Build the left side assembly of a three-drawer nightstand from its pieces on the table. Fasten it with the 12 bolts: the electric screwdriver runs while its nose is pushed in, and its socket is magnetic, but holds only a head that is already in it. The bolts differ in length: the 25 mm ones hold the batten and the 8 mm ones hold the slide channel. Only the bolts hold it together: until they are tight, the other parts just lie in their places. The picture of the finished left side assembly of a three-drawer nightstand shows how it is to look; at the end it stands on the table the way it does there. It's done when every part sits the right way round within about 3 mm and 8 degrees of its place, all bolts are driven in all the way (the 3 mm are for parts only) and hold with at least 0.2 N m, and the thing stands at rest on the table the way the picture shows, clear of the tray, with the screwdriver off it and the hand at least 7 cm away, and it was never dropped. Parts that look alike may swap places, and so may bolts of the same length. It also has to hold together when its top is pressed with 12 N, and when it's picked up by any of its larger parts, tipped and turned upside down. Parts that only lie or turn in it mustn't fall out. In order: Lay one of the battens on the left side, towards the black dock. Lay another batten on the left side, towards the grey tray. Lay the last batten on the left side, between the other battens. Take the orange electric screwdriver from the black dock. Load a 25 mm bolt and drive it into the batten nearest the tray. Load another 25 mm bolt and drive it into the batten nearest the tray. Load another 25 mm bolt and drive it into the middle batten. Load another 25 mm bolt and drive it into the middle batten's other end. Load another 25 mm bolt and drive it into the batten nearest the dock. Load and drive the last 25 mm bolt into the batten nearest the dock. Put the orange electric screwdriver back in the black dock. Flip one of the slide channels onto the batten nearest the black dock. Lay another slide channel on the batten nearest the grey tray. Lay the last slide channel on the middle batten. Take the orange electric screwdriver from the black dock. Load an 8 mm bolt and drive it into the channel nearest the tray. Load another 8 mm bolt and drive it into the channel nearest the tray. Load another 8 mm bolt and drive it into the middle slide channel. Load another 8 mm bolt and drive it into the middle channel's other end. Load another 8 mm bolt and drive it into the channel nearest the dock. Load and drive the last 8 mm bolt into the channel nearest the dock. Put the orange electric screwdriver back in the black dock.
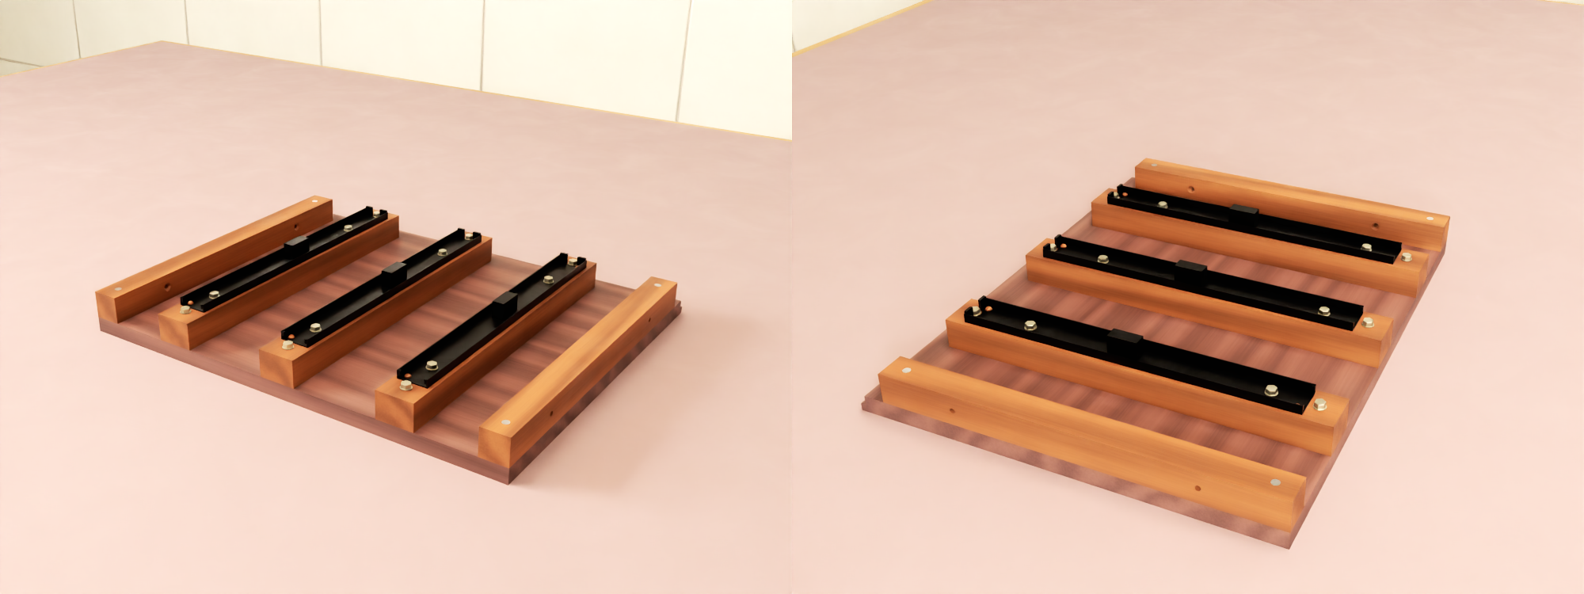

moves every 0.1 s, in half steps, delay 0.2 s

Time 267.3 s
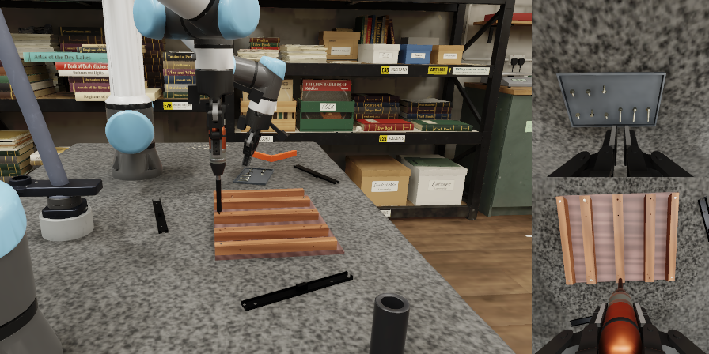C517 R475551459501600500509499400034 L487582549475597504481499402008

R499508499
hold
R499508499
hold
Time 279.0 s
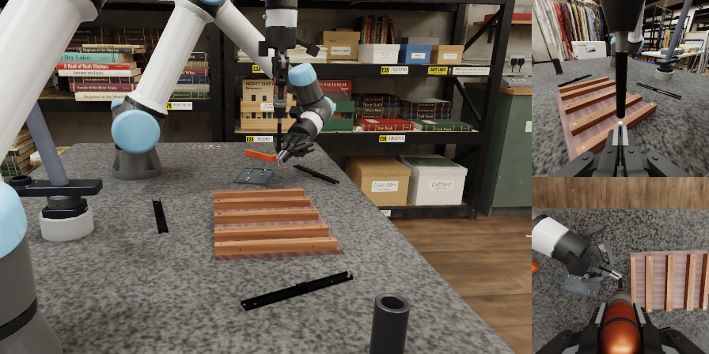C517 R509529513500600499509499400034 L511570515454534418413500549002

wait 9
R500500500
R500506500
R501510499
R501510499
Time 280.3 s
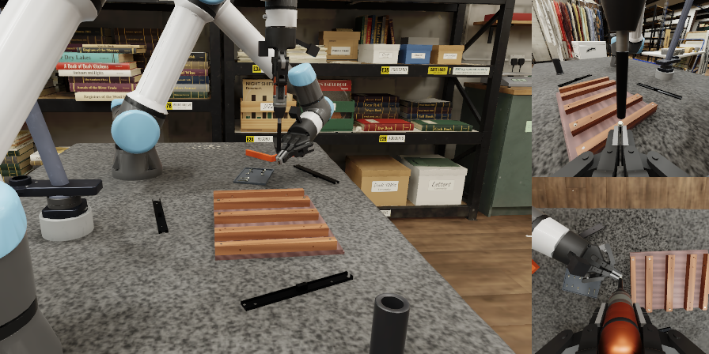C517 R509529513500600499509499400034 L511570515454535418413500549002

R501508501
R500508500
R500506500500492500500
R500502500500476500500 L500498500
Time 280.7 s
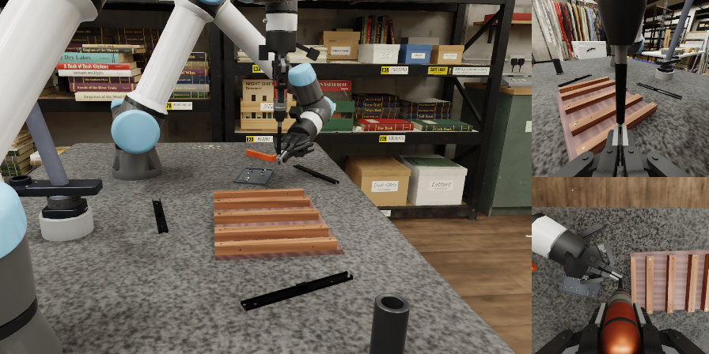C517 R509531513500600499509499400034 L511570515454535418413500549002

R500500500500466500500
R500500500500464500500
R500502500500464500500
R500502500500464500500
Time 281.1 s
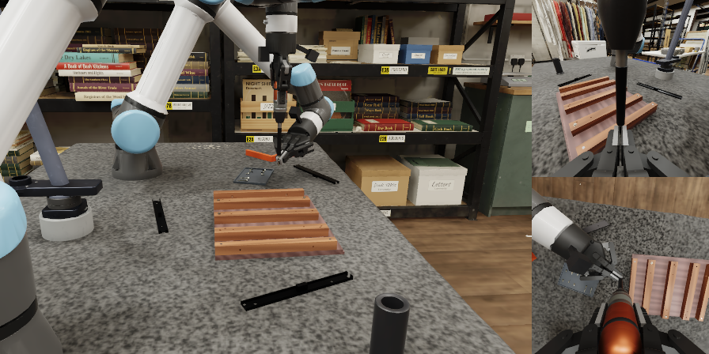C517 R509532513500600499524499403034 L511570515454535418413500549002

R501502499500462500500
R501500499500462500500
R501500499501464499500
R500500500501464499500
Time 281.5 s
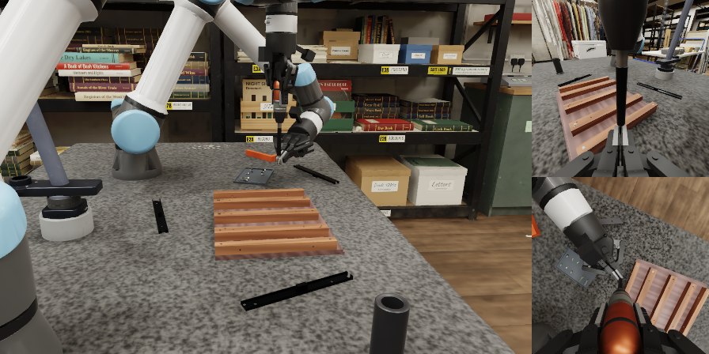C517 R509532513500600499550499413034 L511570515454535418413500549002

R500500500500464500500
R500500500500464500500
R500500500500464500500
R500498500500464500500
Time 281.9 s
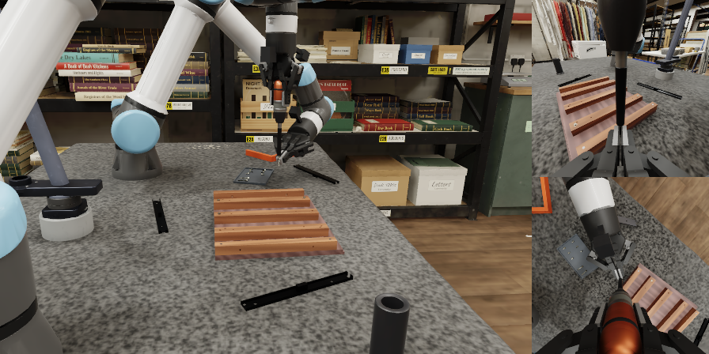C517 R509532513500600499571499430034 L511570515454535418413500549002

R500498500500462500500
R500498500501462501500
R500498500501478501500
R500498500500504500500
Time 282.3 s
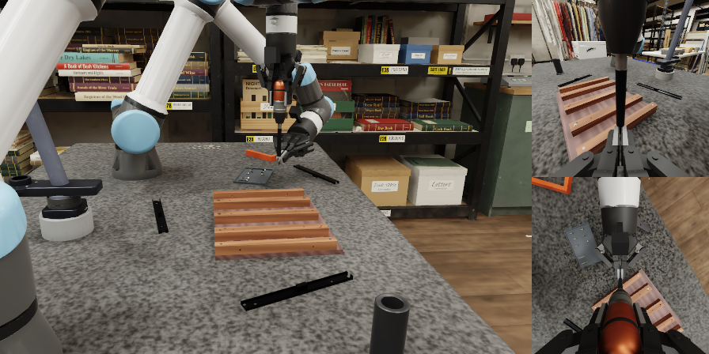C517 R510532513500600499588499453034 L511570515454535418413500549002

R500498500500516500500
R500498500
hold
hold
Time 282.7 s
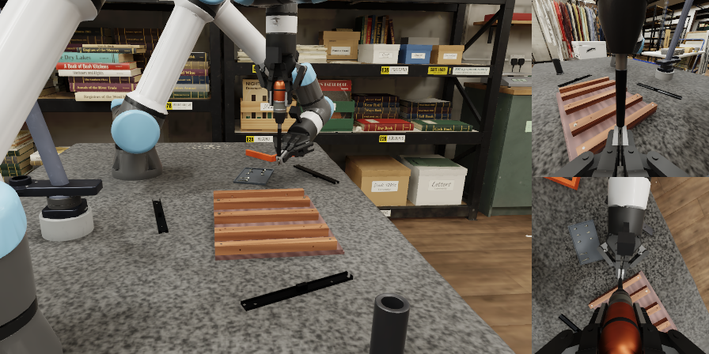C517 R510532513500600499590499457034 L511570515454535418413500549002

hold
hold
R500500500
hold
hold
R500496500
hold
hold
R500496500
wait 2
R500498500
R500500500
R500502500
hold
L500500500500500500509
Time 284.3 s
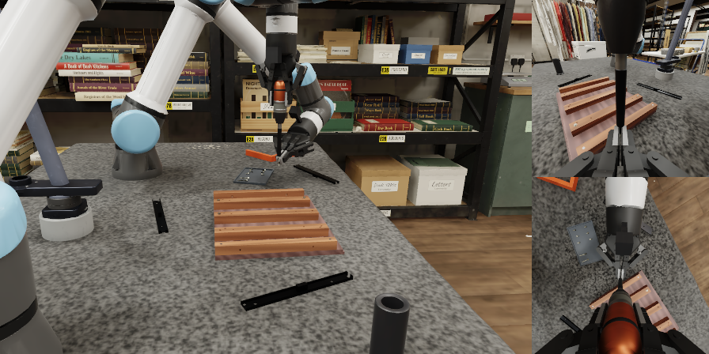C517 R510532512500600499589500455034 L511570515454535418413500549002

hold
hold
hold
hold
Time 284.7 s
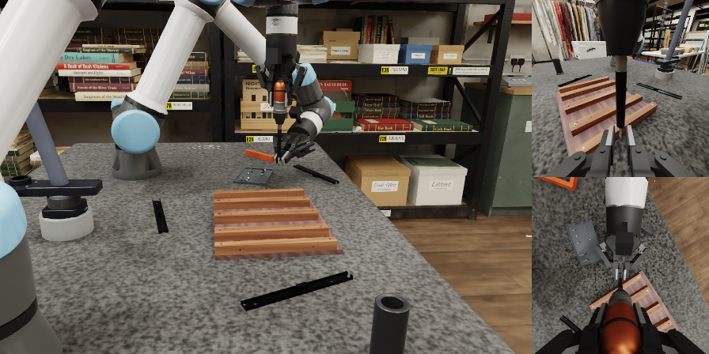C517 R510533513500600499589500455034 L511570515454535418413500549015

hold
hold
hold
hold
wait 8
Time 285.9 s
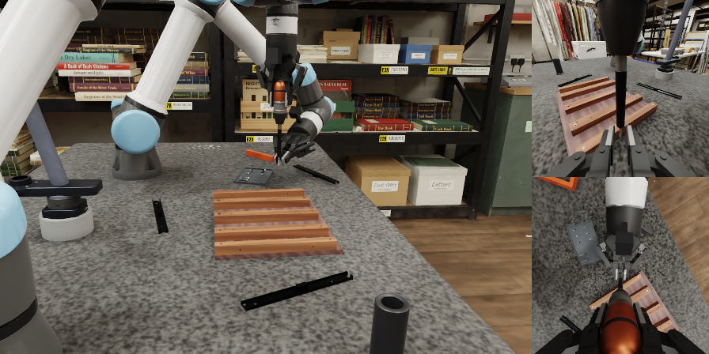C517 R510533512500600499589500455034 L511570515454535418413500549015

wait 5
L502498504
L508496512
L511490526503498503500
L513484545512496508500
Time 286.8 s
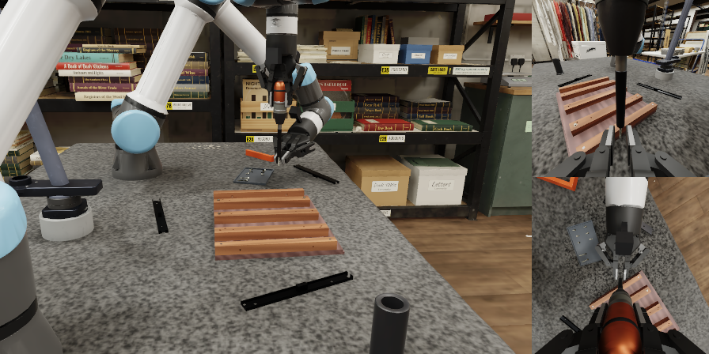C517 R510533513500600499589500455034 L512570516454535418413500549015

R501498496500504500500 L505486551528492514500
R505500486500510500500 L485498540547484526500
R513500465500518500500 L466506529560478533494
R521504444500532500500 L459510525564472531500
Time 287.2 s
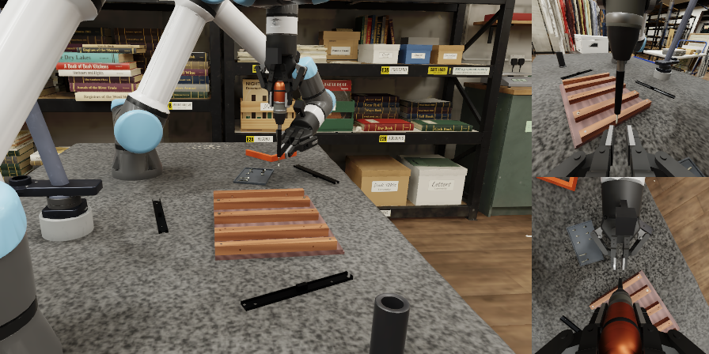C517 R510533512500600499589500455034 L514568523454538420412493547015

R528504425500544500500 L457508526566468528500
R534506412500550500500 L457510526566466528500
R537504406500552500500 L457510526565462524500
R538506402500554500500 L456510525565458521500
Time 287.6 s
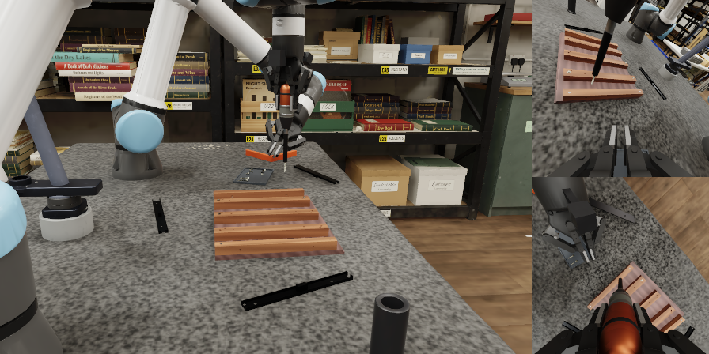C517 R514534501500600499576500435034 L506569530457562434412454515008

R535506402499554499500 L457510526565456518500
R532508405499552499500 L457512526564454515500
R529512418499548501500 L460512526563452511500
R522520437499544501500 L460516526563450506500
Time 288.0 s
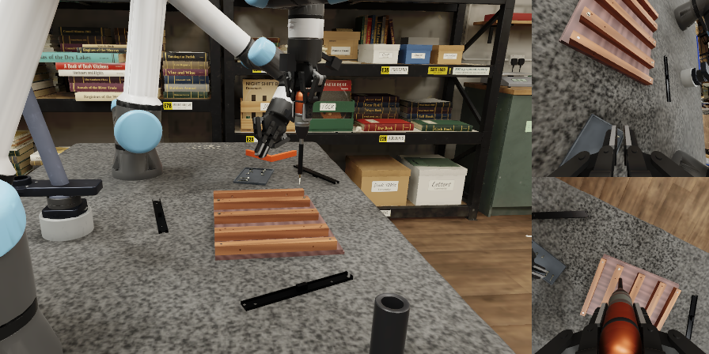C517 R522536480500600500545500411034 L497572536461580455425444465008

R514524461499534499500 L464520524560450503500
R506522484499522499500 L471526520558448499500
R500516497500510500500 L482528514551452495500
R500506500500504500500 L490530508544460494500
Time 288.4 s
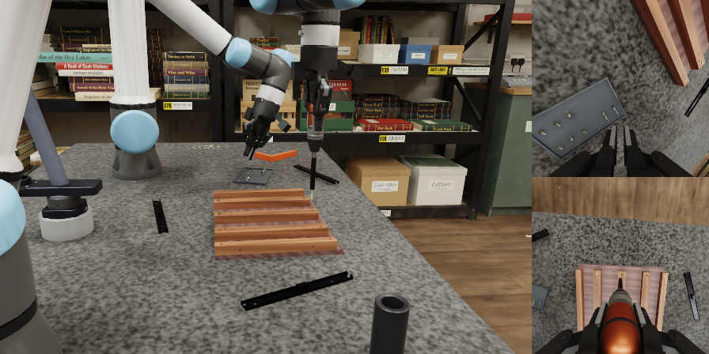C517 R527540466500600500514500401034 L488575541467592480451465420008

R500500500 L497526503532470494500
L497518500521480495500
L499508499511488497500
L499504499
